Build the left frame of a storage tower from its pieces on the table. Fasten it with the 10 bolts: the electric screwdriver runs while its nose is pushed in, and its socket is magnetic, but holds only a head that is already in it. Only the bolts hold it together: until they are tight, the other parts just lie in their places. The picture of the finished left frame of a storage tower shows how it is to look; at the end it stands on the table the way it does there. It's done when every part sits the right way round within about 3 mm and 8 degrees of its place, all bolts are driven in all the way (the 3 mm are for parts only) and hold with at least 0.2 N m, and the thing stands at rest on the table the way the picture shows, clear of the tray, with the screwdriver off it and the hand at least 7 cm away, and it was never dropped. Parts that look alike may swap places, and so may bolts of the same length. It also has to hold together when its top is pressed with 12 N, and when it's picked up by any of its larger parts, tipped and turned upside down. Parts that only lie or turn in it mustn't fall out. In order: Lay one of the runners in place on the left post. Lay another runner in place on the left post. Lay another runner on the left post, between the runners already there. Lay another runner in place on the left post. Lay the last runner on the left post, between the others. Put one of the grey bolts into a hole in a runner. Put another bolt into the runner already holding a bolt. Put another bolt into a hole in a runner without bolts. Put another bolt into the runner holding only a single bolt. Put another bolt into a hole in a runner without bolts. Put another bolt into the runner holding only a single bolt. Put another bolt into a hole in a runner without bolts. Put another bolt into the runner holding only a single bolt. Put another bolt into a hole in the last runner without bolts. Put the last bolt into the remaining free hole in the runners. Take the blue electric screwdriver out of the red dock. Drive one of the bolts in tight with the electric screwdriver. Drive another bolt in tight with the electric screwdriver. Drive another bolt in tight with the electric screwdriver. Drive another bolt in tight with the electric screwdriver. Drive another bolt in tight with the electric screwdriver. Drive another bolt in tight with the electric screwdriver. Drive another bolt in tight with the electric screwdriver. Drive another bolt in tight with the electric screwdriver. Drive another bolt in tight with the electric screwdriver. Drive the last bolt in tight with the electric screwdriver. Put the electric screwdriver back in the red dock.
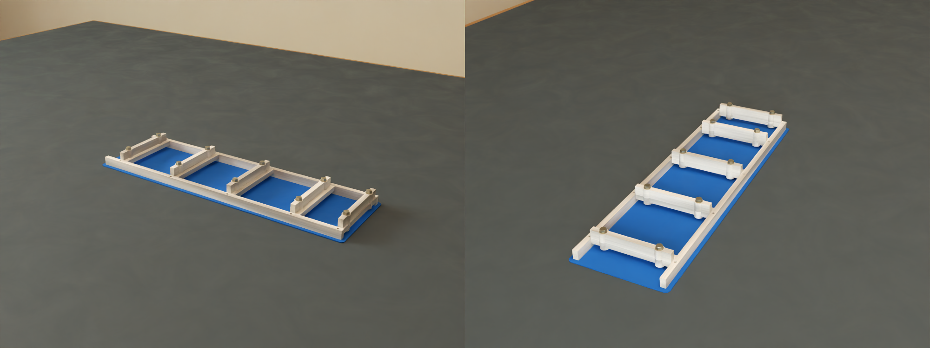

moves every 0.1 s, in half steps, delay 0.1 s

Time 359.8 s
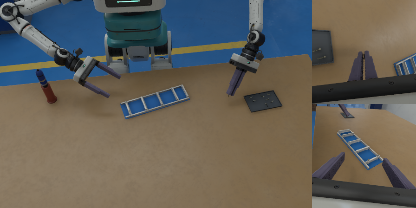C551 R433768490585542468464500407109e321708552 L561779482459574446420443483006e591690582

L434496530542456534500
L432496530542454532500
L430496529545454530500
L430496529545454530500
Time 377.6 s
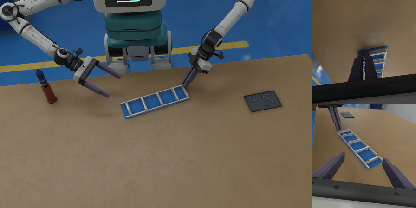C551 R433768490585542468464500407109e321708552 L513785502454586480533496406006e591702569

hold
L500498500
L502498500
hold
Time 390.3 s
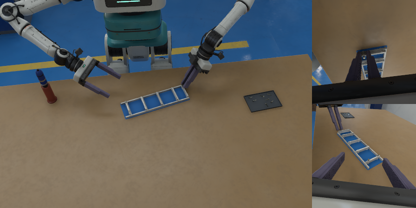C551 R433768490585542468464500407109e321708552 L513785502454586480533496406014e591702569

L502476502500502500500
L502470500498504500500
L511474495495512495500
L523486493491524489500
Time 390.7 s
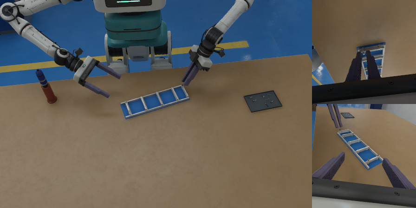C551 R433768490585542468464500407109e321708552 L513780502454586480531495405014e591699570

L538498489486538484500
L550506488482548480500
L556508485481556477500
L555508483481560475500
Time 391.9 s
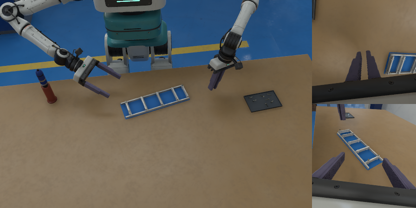C551 R433768490585542468464500407109e321708552 L546781493478597492418477448014e590701566

L563500480494566481500
L561502479496566483500
L561504479498566484500
L561504477500566484500
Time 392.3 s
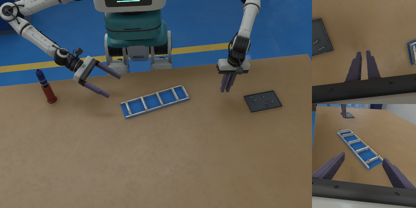C551 R433768490585542468464500407109e321708552 L560782489488599497401488496014e589704563

L562502475502566484500
L564500476502568486500
L564500476504568486500
L562504475506566487500
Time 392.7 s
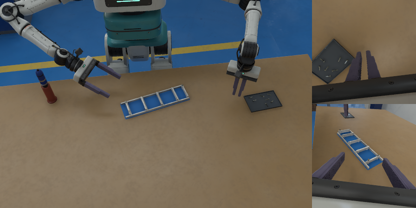C551 R433768490585542468464500407109e321708552 L574782484498600501411498545014e587708557

L557504477507562489500
L551504480509554491500
L536508484507540493500
L521516491503524494500
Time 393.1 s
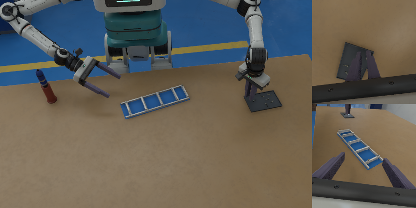C551 R433768490585542468464500407109e321708552 L587783479507600506440500580014e585711549

L510522497500512496500e499500496
L504524500
L502518498
L500514500
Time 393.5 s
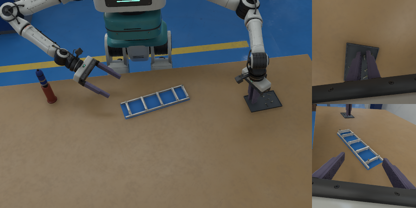C551 R433768490585542468464500407109e321708552 L590788478511599507450500587014e584712547

L500508498
hold
L500502500
hold
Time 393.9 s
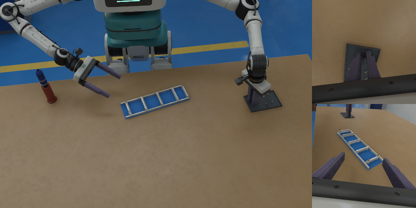C551 R433768490585542468464500407109e321708552 L590789478511599506450500587014e583712547

hold
L500502502
hold
L500502500
hold
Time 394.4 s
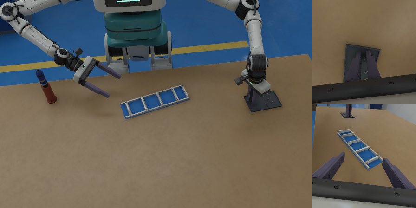C551 R433768490585542468464500407109e321708552 L590789478511599506450500587014e583712548

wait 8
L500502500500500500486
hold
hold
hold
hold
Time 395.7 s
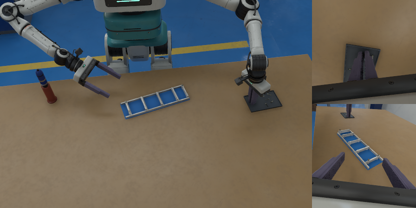C551 R433768490585542468464500407109e321708552 L590789478511599506450500587006e583712547

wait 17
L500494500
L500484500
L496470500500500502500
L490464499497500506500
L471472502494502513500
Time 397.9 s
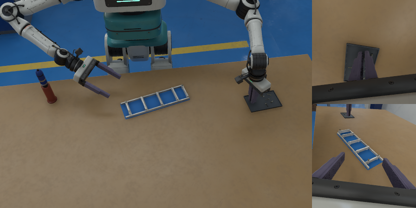C551 R433768490585542468464500407109e321708552 L589786478510599506450500587006e584711548

L449482506493504525500
L426486509487504537500
L408486511482506546500
L400486512481506552500
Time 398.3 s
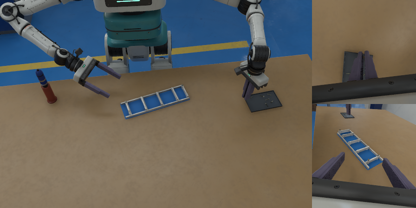C551 R433768490585542468464500407109e321708552 L579781479493600500452497588006e586708553

L398486511479506554500
L398486513477506554500
L397484515477506552500
L400480514477506552500
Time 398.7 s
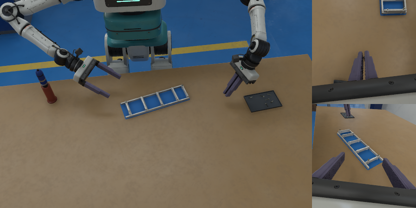C551 R433768490585542468464500407109e321708552 L554778482451586485460493591006e590703566

L402480514477504554500
L403482516475504553500
L403486516473502551500
L407490515476502547500
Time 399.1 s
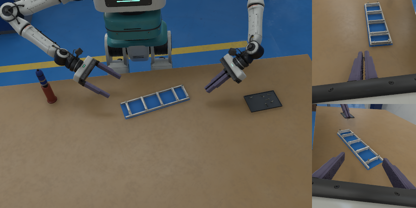C551 R433768490585542468464500407109e321708552 L534774486425561476465494594006e591701569

L418494514479502542500
L440500511484500532500
L463510505489500521500e493532489
L482518502495500511500
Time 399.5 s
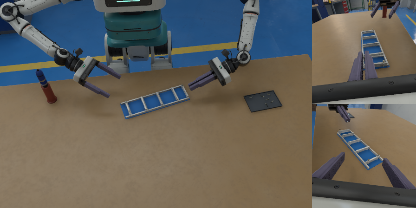C551 R433768490585542468464500407109e321708552 L517773489410531469467499594006e590708569

L494522499498500504500
L500522500
L502516500
L500512500
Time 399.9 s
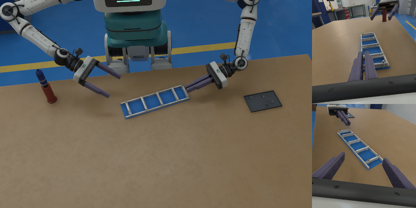C551 R433768490585542468464500407109e321708552 L515777489409526469467500595006e588714567

L500508500
L502506502
L502504502
L502504500
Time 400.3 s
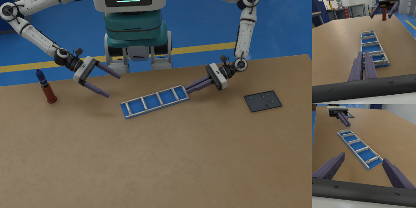C551 R433768490585542468464500407109e321708552 L515779489409526469467499595006e588714567

hold
hold
L502502500
L500502500
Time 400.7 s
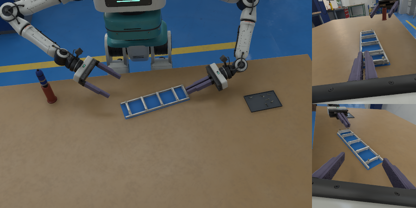C551 R433768490585542468464500407109e321708552 L515780489409526469467499595006e588715567

L496500501
L496500500
L498500498
hold
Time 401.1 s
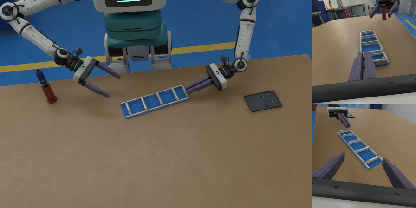C551 R433768490585542468464500407109e321708552 L514780489409526469467499595006e588715567

L500502498
hold
hold
L500500500
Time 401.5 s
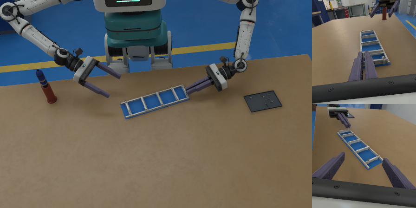C551 R433768490585542468464500407109e321708552 L514780489409526469468499595006e588715567

hold
hold
hold
hold
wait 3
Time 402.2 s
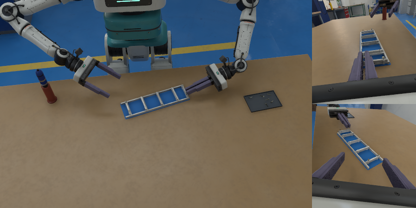C551 R433768490585542468464500407109e321708552 L514780489409526469467499595006e588715567

hold
hold
hold
hold
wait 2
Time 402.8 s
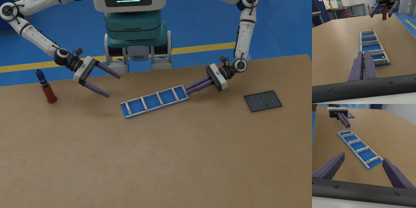C551 R433768490585542468464500407109e321708552 L514780489409526469467499595006e588715567

hold
hold
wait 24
L500502500
L500504500
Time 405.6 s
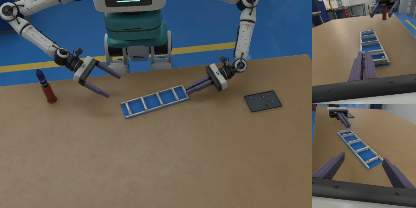C551 R433768490585542468464500407109e321708552 L514780489409526469467499595006e588715567

L500506500
L502508500
L502508500
hold
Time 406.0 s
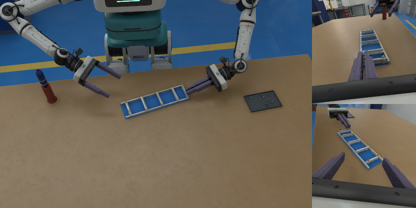C551 R433768490585542468464500407109e321708552 L515781489409526469467499595006e587716566

hold
L502502500
L502502502
L500502504
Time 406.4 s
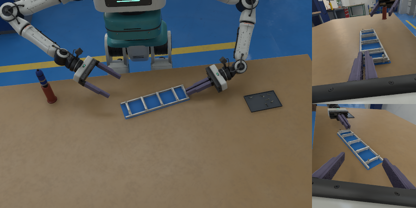C551 R433768490585542468464500407109e321708552 L515782489409526469467499595006e587716566

L496502501
L496500500
hold
L498500500
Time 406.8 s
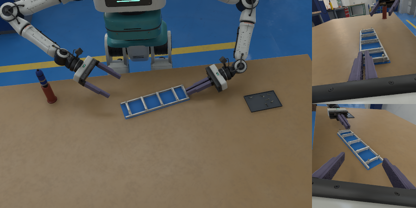C551 R433768490585542468464500407109e321708552 L515782489409526468467500594006e587716567

hold
hold
hold
hold
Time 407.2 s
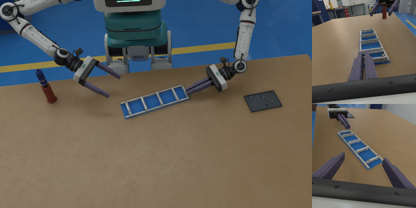C551 R433768490585542468464500407109e321708552 L515782489409526469467499595006e587716567

hold
hold
hold
hold
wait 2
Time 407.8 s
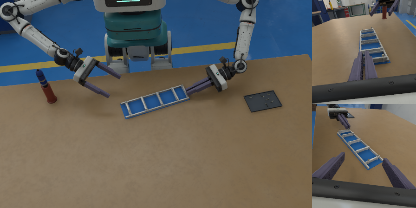C551 R433768490585542468464500407109e321708552 L515782489409526469467499595006e587716567

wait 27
L498500500500500502514
L498500500500500502508
hold
hold
hold
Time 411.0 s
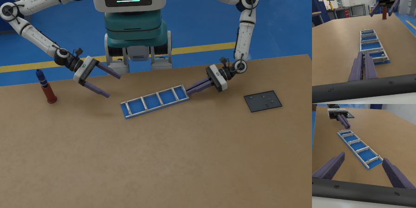C551 R433768490585542468464500407109e321708552 L515782489409525468467499594006e587716567

hold
hold
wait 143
L504494500
L506484503
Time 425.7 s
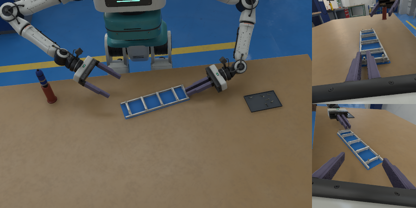C551 R433768490585542468464500407109e321708552 L514782489408525469467499595014e587717566

L511474505500500498500
L518470504
L528478500505500493500
L541490495510500487500
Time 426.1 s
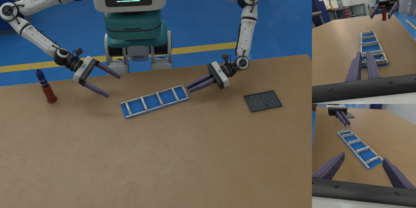C551 R433768490585542468464500407109e321708552 L517777490409526468467500594014e589712568

L562500490515500478500
L580508486520498468503
L595510486523496463500
L602510489525496463500
